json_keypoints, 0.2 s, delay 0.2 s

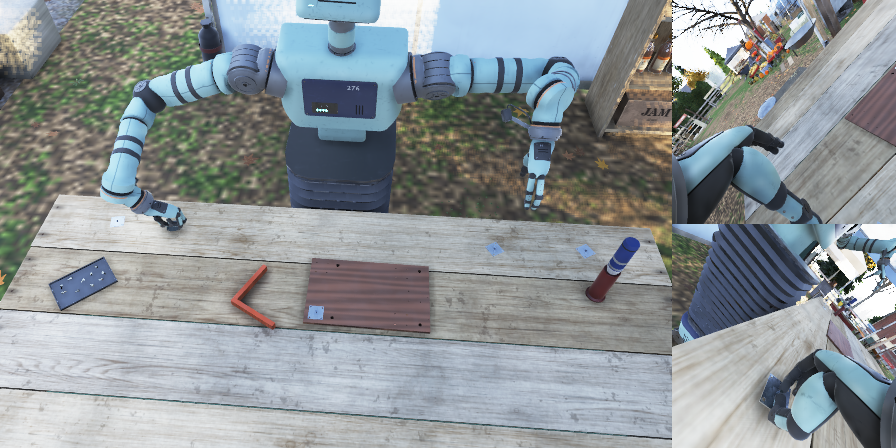R 327 -444 778, 0 0 -100, -7 100 0, 0, tips 14 30 90, 16 46 92, 5 37 59. L 376 435 1065, 0 0 -100, -100 0 0, 81, tips 13 10 103, 18 -89 104, 3 -89 105. Base. Camera 1201 86 1905, -63 -6 -77, -9 100 0
{"right": {"points": [327.1, -444.1, 897.5, 327.7, -454.1, 777.5, 326.3, -434.2, 777.5], "thumb": [14.5, 30.4, 90.2], "index": [15.8, 45.6, 91.5], "middle": [5.3, 36.8, 59.1]}, "left": {"points": [376.3, 435.1, 1185.0, 326.1, 435.2, 1064.9, 426.7, 435.2, 1065.0], "thumb": [12.7, 10.3, 103.3], "index": [17.8, -89.0, 104.3], "middle": [3.4, -89.5, 105.3]}, "base": [0.0, 0.0, 0.000]}

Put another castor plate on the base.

{"right": {"points": [326.5, -444.3, 901.9, 327.0, -454.3, 781.9, 325.5, -434.2, 782.0], "thumb": [14.5, 32.4, 89.2], "index": [16.0, 45.1, 91.3], "middle": [5.2, 36.7, 59.4]}, "left": {"points": [376.6, 435.2, 1184.8, 326.3, 435.1, 1064.8, 426.9, 435.2, 1064.8]}}
